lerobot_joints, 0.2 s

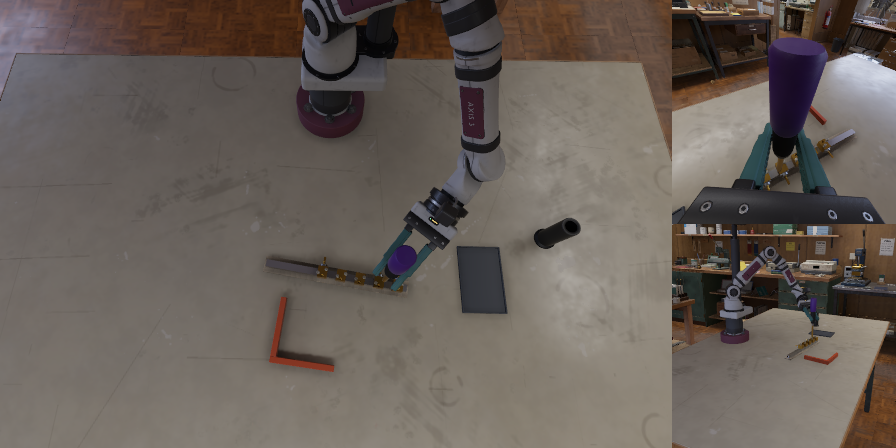R joints -39 39 110 -101 70 -55, 458 108 160, 67 -56 -50, -64 -77 -1, 29. Camera 559 9 781, -30 1 -95, -1 100 1
{"j1.pos": -39.4, "j2.pos": 38.9, "j3.pos": 109.7, "j4.pos": -101.1, "j5.pos": 69.9, "j6.pos": -55.0, "grip.pos": 37}

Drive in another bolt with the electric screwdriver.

{"j1.pos": -39.2, "j2.pos": 39.6, "j3.pos": 109.6, "j4.pos": -101.4, "j5.pos": 69.6, "j6.pos": -54.4, "grip.pos": 0}
